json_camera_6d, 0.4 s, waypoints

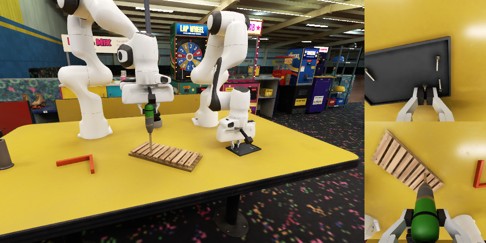R -135 -45 732, -1 95 33, -95 9 -29, 36. L 263 119 900, -2 95 30, -95 8 -31, 4. Camera 401, 1 -95 -30
{"right": {"position": [-0.135, -0.045, 0.732], "rotation": [0.304, 0.314, -0.899, -0.953, 0.088, -0.291], "gripper": 0.036}, "left": {"position": [0.263, 0.119, 0.900], "rotation": [0.317, 0.293, -0.902, -0.948, 0.082, -0.307], "gripper": 0.004}}

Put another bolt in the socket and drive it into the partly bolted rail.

{"right": {"position": [-0.136, -0.042, 0.734], "rotation": [0.303, 0.311, -0.901, -0.953, 0.089, -0.289], "gripper": 0.000}, "left": {"position": [0.264, 0.120, 0.897], "rotation": [0.318, 0.293, -0.902, -0.948, 0.082, -0.308], "gripper": 0.007}}
